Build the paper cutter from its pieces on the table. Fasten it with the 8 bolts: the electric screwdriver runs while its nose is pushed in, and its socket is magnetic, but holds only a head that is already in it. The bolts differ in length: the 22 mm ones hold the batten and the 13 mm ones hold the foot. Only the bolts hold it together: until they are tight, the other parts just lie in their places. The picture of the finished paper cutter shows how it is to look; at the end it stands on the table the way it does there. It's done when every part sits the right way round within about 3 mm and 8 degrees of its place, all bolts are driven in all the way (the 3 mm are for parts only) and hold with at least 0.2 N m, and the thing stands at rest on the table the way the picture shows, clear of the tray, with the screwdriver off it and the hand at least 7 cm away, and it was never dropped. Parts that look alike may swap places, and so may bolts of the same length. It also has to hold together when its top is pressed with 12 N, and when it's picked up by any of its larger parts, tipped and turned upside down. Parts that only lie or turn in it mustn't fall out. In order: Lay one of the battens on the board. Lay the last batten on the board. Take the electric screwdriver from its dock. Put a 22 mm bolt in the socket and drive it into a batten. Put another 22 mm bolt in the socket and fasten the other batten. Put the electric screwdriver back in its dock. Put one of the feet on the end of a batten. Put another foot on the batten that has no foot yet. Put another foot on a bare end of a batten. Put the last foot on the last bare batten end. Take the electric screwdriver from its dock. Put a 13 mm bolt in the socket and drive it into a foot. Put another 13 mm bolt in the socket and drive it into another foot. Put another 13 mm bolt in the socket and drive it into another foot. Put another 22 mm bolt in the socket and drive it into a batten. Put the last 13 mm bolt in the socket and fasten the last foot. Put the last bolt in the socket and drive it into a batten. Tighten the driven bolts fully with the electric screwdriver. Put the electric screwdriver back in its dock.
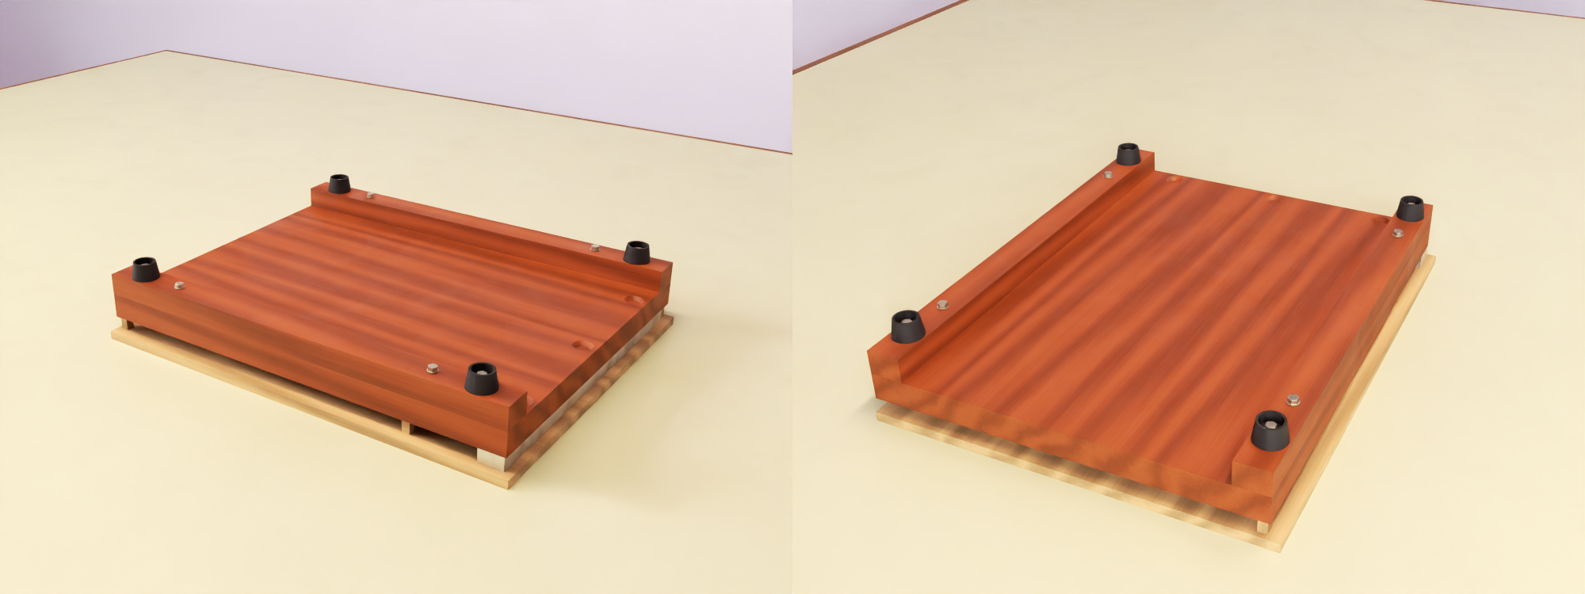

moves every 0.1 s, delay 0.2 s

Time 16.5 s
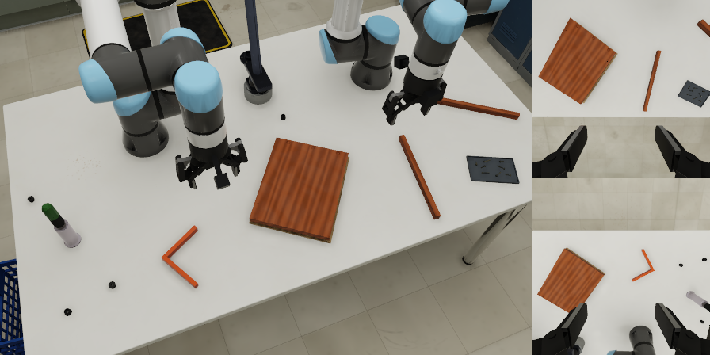C557 R464712385500600500407500464085 L578717434500600500593500536086

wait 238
L500497500
L500492500
L504490504
L510491509500500500460
L515506513500501500460
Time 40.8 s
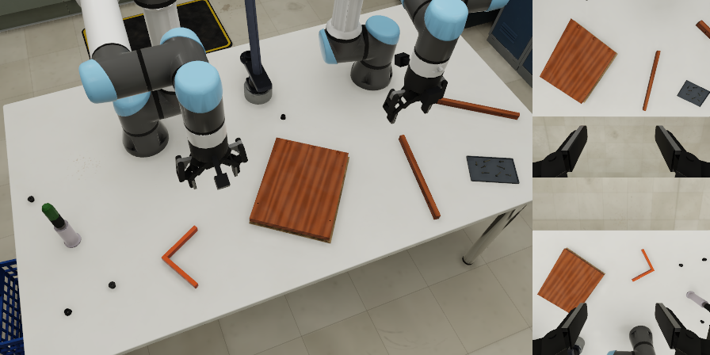C557 R464712385500600500407500464085 L578715434500600500593500536086

L519528517500502500464
L521541519500502500500
L520542519500503500500
L520544519500503499500
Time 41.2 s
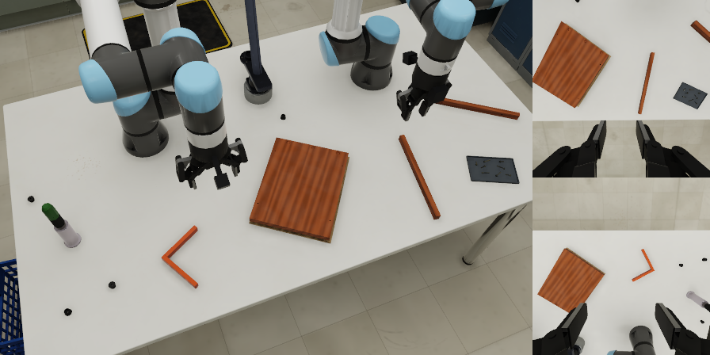C557 R464712385500600500407500464085 L585721440499600500594501534040

L519545518500503499500
L518546518500504499500
L518547518499504499500
L516545518499504500500
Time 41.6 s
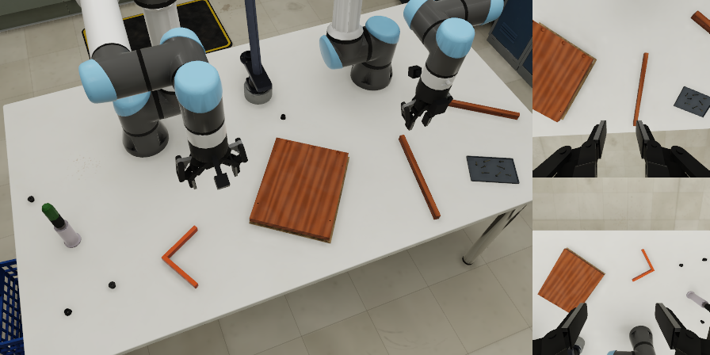C557 R464712385500600500407500464085 L593741448499600500596501529041

L515544518500504500500
L515545517500503499500
L515546516500503499500
L514547516500503499500
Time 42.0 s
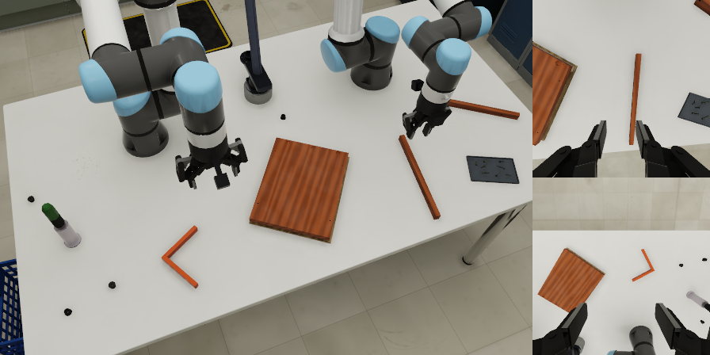C557 R464712385500600500407500464085 L601761456499600500597501523041

L514549516499502499500
L512543513499502499500
L508536509
L504526505
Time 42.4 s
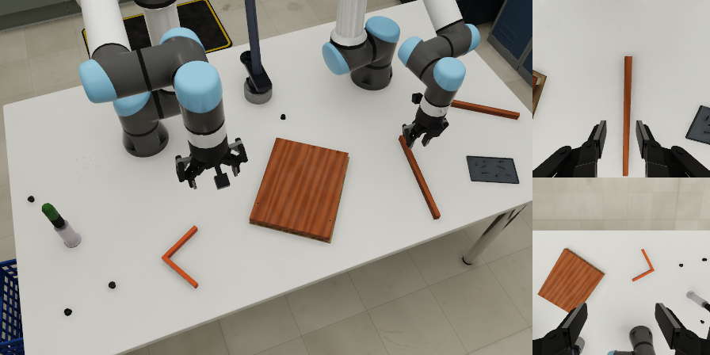C557 R464712385500600500407500464085 L607782463499600500598501520041

L502516502
L501508500
hold
hold
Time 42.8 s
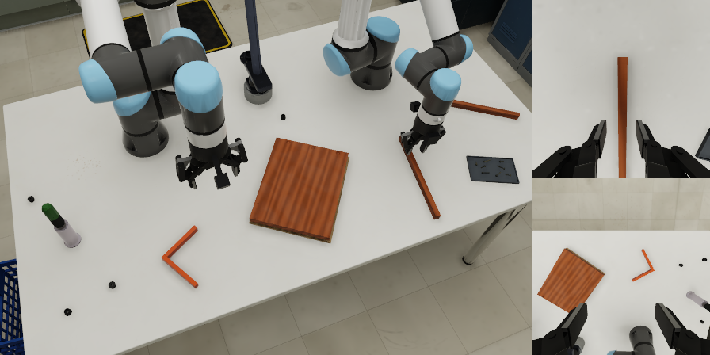C557 R464712385500600500407500464085 L608792465500600500598501519041

hold
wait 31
L501507500
L501516501
L501520501
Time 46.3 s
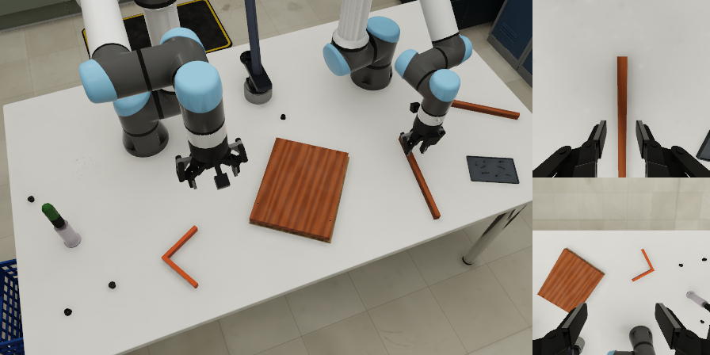C557 R464712385500600500407500464085 L608792465500600500598500519041

L501517500
L500513500
L500510500
L500507500
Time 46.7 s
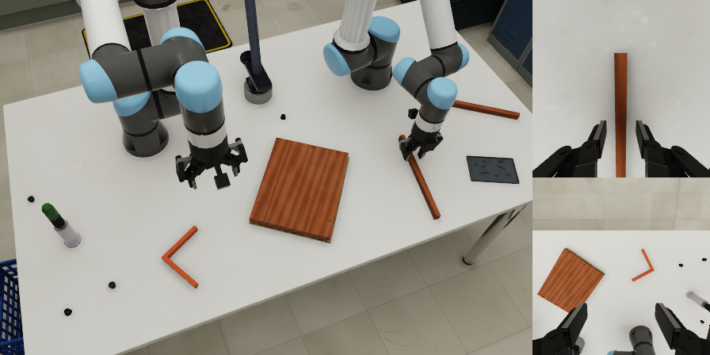C557 R464712385500600500407500464085 L609800465500600500598500519041

L500504500500500500460
L500502500
hold
hold
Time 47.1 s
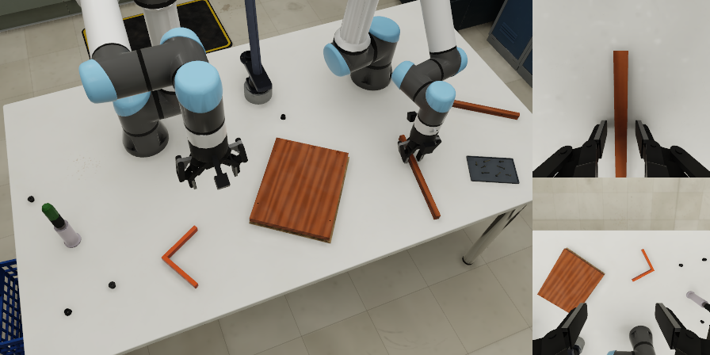C557 R464712385500600500407500464085 L609803465500600500598500519026

hold
hold
hold
hold
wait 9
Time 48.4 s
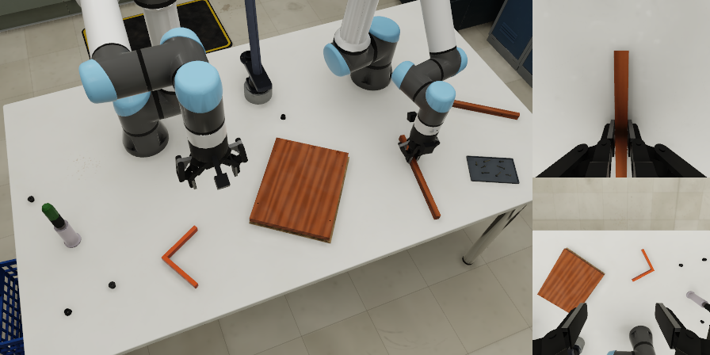C557 R464712385500600500407500464085 L609803465500600500598500519015

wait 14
R500497500 L500497500
R500492500 L499491500
R505486502501499500500 L498480499
R512482507502497500460 L495469498
R523489512504493500460 L488462494498505500500
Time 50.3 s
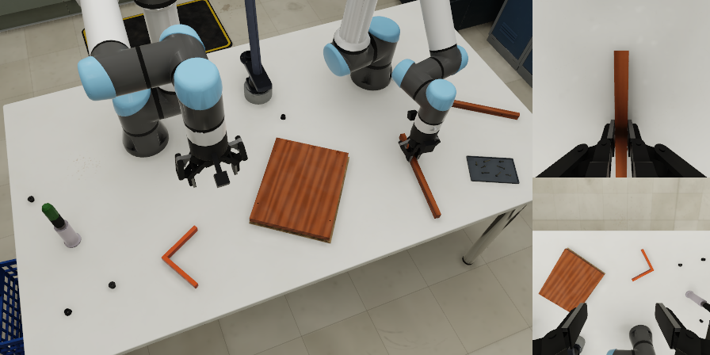C557 R465709385500600500407500464085 L608800465500600500598500519015

R535503516508488499460 L480460490494513500500
R541515517512483499486 L472464487491521499500
R540519518514479498500 L468469486489525498500
R536522518515478496500 L467476486488527497500
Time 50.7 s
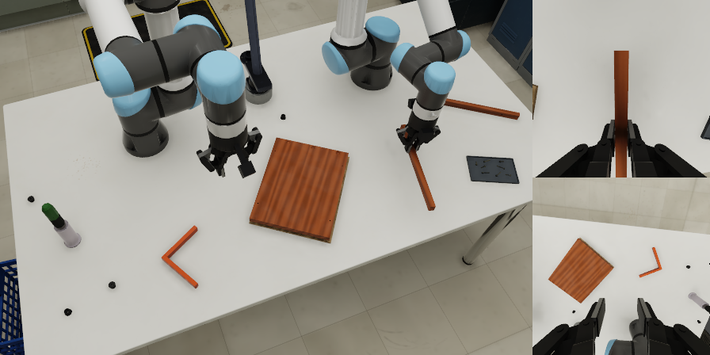C557 R476707391500600509412504452039 L602784462500600494600500506015

R533525518516477494500 L466481485486529496500
R531526518516477492500 L466484485486530494500
R532526519517477491500 L465485486486530492500
R531526518517478489500 L465487486486529490500
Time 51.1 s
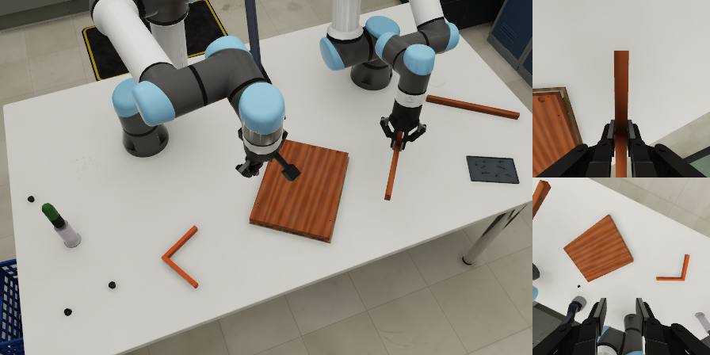C557 R492717399499595530434522428040 L587774456500597475593491465015

R531528518517478488500 L465489486485529489500
R529527518516480488500 L466490486485528488500
R530526519516481487500 L464489486485528486500
R529526521514483487500 L463488486486526485500
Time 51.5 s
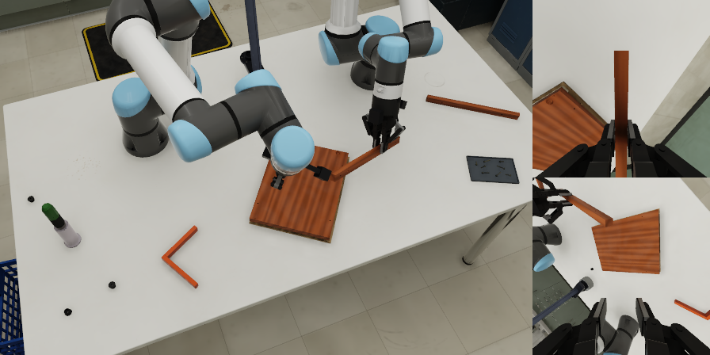C557 R505728407499585552466549420040 L572768449501590455566466433015

R528528524512486488500 L462487484487524484500
R524528525510490490500 L460487483487522484500
R517525522507494493500 L457487483488519485500
R509518517 L460486483491514488500
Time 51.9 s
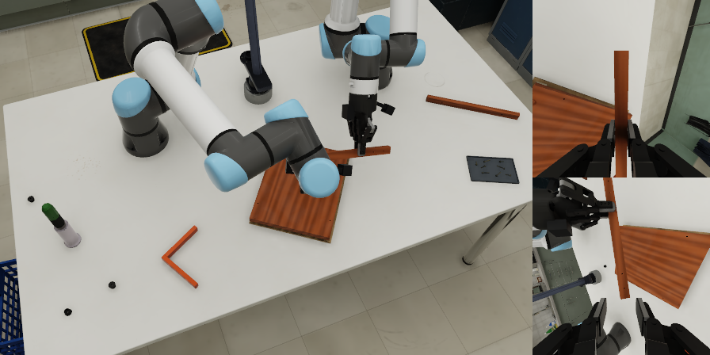C557 R517740417498574568495568427040 L555762443501579439526441424015

R504512511 L466487485494509493500
R501506506 L474490489497505497500
R500503502 L482493493
L490497497
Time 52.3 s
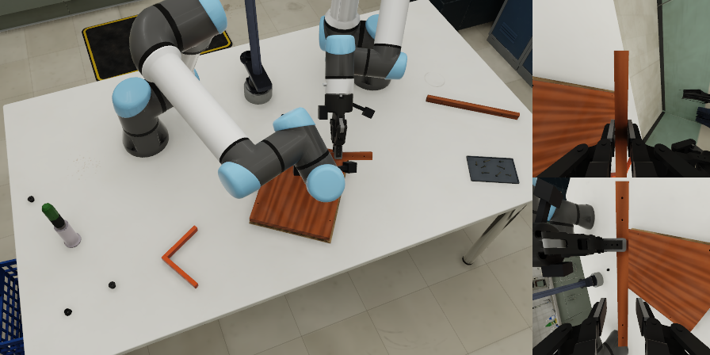C557 R521747424499570571500571430040 L539757436501571430502430429015

hold
L500500500
R500500500
hold
L500500500
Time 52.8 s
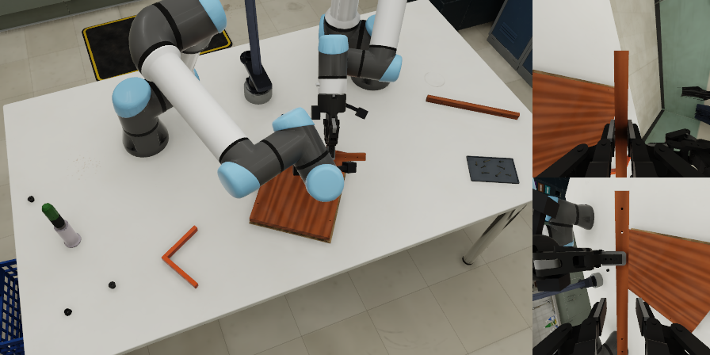C557 R521747424499571571500571429040 L536756434501571430501430429015

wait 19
R500503503
R500512510501499500500
R500518516
R500516515
R500510511
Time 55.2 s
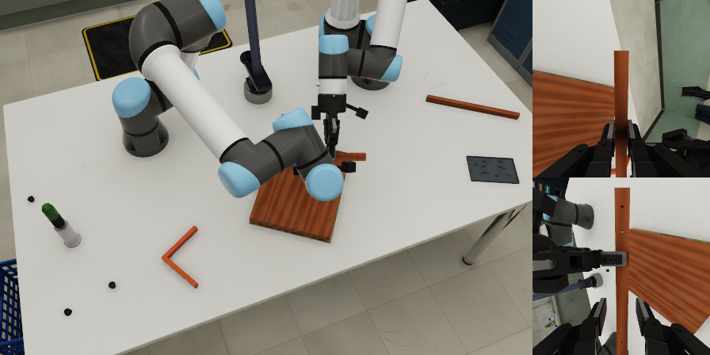C557 R521750426498570571501571430040 L536756434501571430501430429015

R500507507
R500505505500500500460
hold
hold
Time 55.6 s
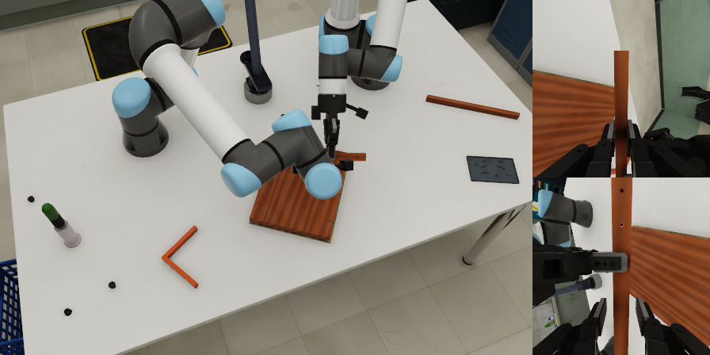C557 R521755431498570572501572430040 L536756434501571430501430429015

hold
hold
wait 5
L500500500500500500528
hold
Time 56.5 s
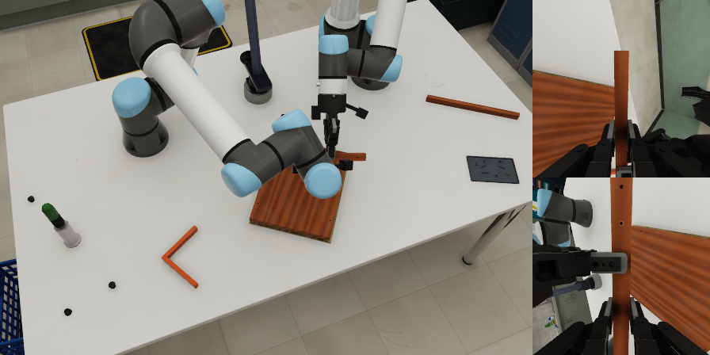C557 R521756432498570572501572430020 L536756434501571430501430429015

hold
hold
hold
hold
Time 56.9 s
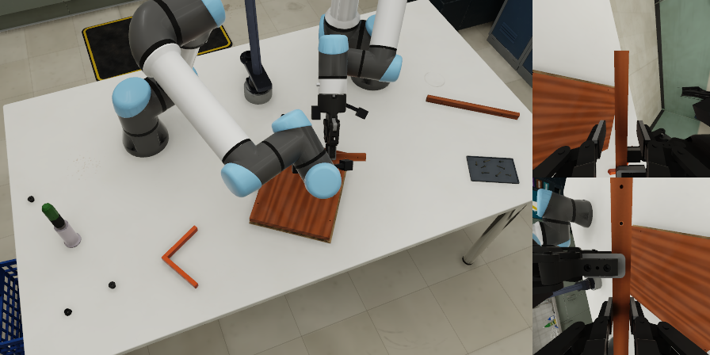C557 R521756432498570572501572430020 L536756434501571430501430429043

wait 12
R500501499 L500498501
R499504495 L500494505
R497509494499499499500 L501489512
R493514498496496496500 L504484520500500501500
R488518504492491491500 L511483527501497503503
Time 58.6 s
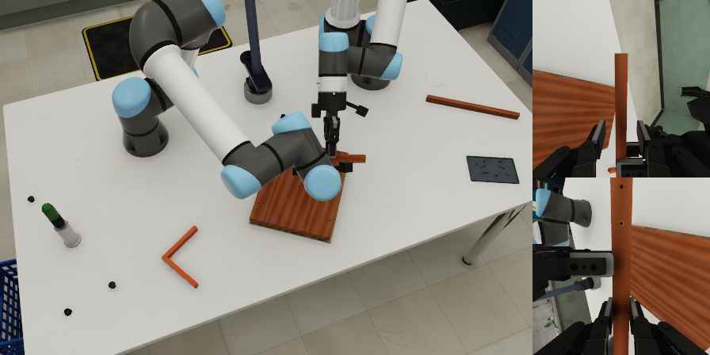C557 R521757430498570571501571430020 L536754436501571430501430429043

R484519510486484486500 L524487533503493506503
R483517513482478483500 L536495535505489510494
R483514514480475483500 L540502534506486513500
R484513513480473484500 L541506531506483514500
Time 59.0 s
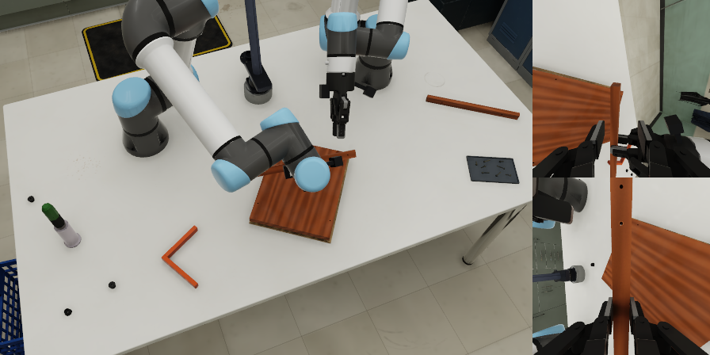C557 R515765433498579561525559424020 L543748449500573431511432428046

R485513511480473486500 L539508528507481515500
R485514510480472488500 L537509526508479515500
R486515511480470490500 L537512525509478515500
R486516510480470493500 L538513525509477516500
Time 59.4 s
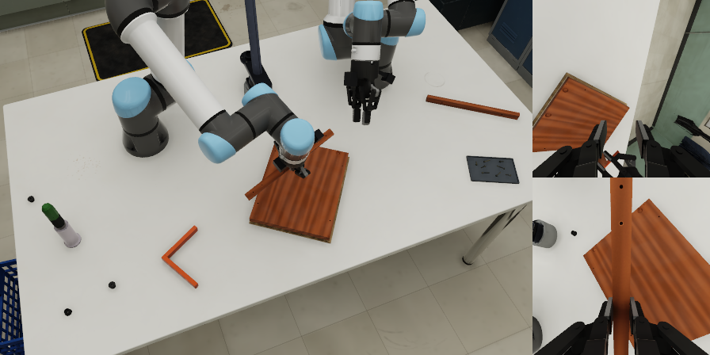C557 R508772438499593536567527431020 L561750462500578438544444430040

R486519509481472495500 L538511525509476515500
R486523508484475496500 L538511526509475515500
R488526506489483498500 L536511525509475514500
R491525504494491499500 L536512525509474514500
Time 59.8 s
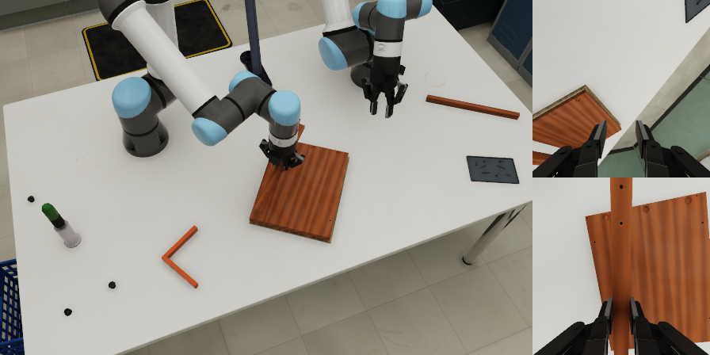C557 R502780442500600509593504462020 L577756473500585448577466446040

R494519503 L535513524509473513500
R497511502499499500500 L535512523509472512500
L535511522509472511500
R499501500 L535511523509472511500
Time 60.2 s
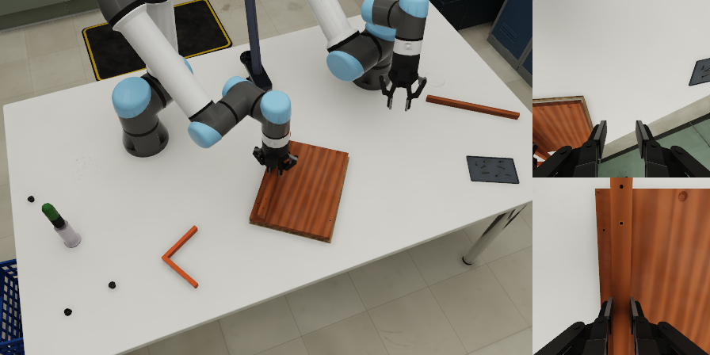C557 R498789443500600501596500474020 L592761484500591458597490480040

L534512523510472510500
L534512522510472509500
L536511520509472508500
L538512521509471507500
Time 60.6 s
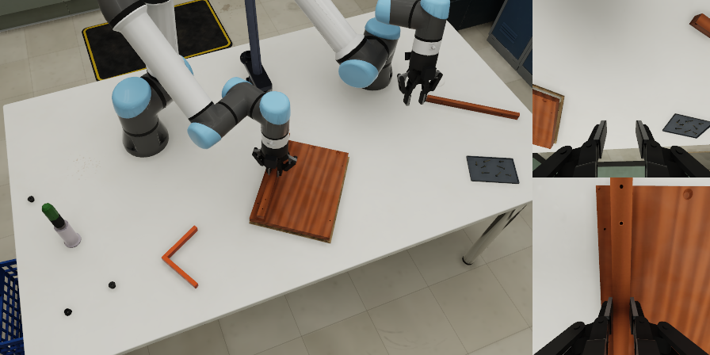C557 R498790443500600500597500474020 L607767494500595470597507522040

L538512524509472505500
L539513526509472504500
L538513524508474503500
L538514523508475502500
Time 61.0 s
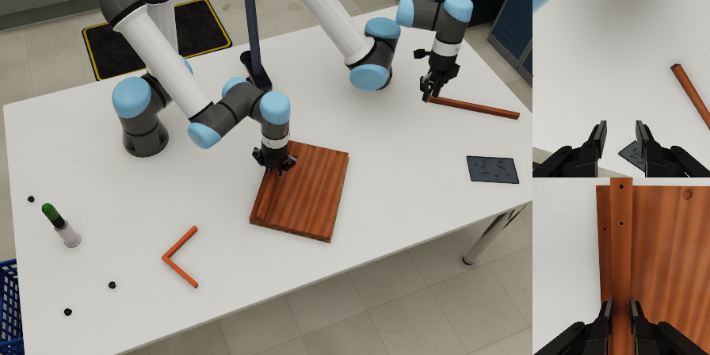C557 R498790443500600500597500474020 L623772504500598482578511562040

L539514525508476501500
L540516526507478501500
L540520526506480500500
L537523523505483499500
